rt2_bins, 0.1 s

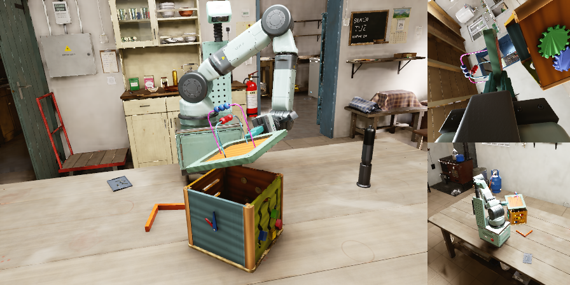R 352 85 260, 72 -70 -2, 22 25 -94, 14. Camera 1130 -139 536, -94 14 -33, 16 98 -6

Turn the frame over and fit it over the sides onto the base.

0 129 128 137 150 105 128 255
